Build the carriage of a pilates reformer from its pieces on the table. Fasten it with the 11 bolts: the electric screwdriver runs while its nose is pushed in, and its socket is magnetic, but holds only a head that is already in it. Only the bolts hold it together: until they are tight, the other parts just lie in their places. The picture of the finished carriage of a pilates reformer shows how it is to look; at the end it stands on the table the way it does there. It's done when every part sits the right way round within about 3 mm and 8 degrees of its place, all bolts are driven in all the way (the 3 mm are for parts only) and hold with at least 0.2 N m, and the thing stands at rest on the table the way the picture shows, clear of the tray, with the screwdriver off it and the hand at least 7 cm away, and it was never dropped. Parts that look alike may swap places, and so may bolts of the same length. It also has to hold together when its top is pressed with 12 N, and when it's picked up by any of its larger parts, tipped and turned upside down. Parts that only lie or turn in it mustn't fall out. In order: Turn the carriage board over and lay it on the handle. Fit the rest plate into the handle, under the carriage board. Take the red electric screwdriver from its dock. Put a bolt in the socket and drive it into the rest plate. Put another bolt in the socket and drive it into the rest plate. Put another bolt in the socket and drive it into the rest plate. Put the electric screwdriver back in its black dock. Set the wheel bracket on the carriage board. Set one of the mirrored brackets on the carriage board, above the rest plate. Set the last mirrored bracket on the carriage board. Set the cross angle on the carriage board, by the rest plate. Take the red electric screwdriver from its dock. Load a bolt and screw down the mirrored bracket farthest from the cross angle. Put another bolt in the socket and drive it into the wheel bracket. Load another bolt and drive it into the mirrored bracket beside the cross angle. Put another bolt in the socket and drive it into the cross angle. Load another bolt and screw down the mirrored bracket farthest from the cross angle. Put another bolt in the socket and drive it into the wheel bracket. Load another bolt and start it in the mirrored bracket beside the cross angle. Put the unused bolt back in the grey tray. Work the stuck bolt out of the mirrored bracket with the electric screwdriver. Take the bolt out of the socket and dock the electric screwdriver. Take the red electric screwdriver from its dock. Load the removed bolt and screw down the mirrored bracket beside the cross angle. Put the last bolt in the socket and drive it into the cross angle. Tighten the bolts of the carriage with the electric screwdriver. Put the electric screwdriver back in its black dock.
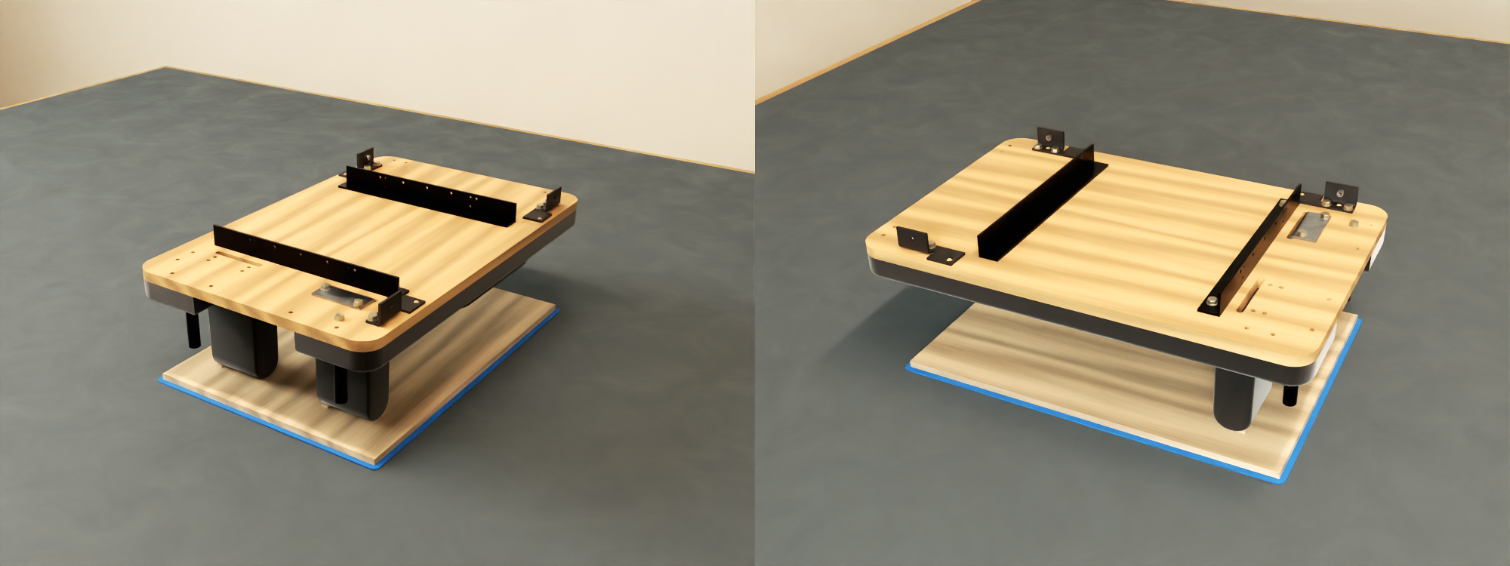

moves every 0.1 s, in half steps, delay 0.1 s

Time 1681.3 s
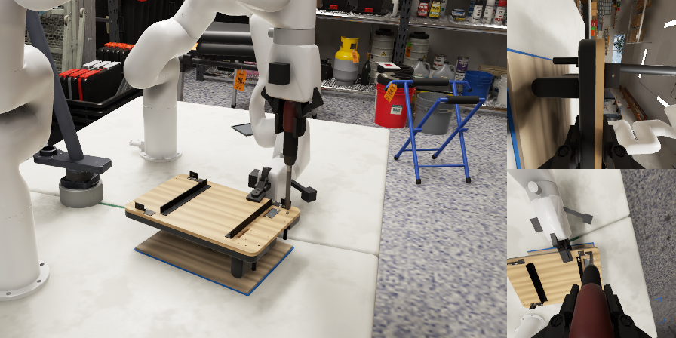C524 R521584490503600494580494440033e420515454 L506631499461504408499400497023e488536587

hold
hold
hold
hold
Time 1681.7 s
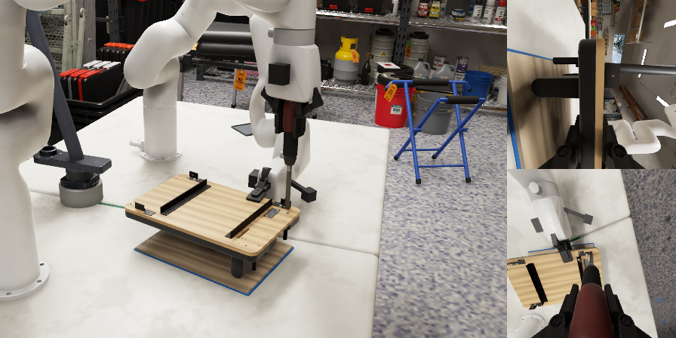C524 R521584490503600494580494440033e420515454 L506631499461503408499400497023e488536587

hold
hold
hold
hold
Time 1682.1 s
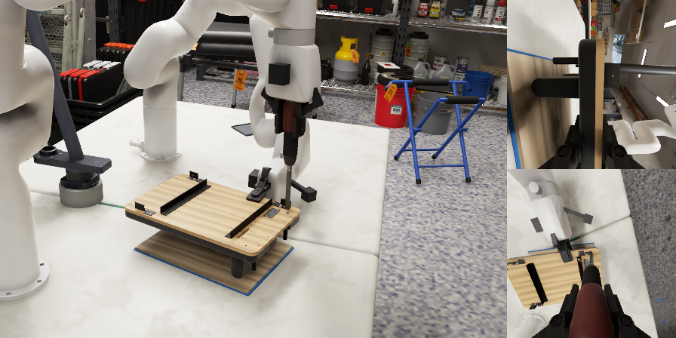C524 R521584490503600494580494440033e420515454 L506631499462503408499400497023e488536587

hold
hold
R497506501
R498502499
